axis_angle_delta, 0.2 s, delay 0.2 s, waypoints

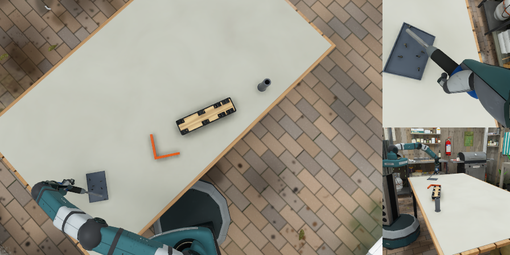R 458 514 55, 56 -24 -79, -69 40 -61, 0, tips 36 63 103, 20 35 71, 5 36 70. Base. Camera 432 -86 1386, 11 -3 -99, -22 -98 1

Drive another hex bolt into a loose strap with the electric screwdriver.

position: -2.1 0.7 -1.0; rotation: -0.16 0.25 0.95 2.1; thumb: -0.1 0.3 -0.2; index: 0.2 1.0 -1.4; middle: 0.0 0.9 -1.7
base: 0.0 0.0 0.0
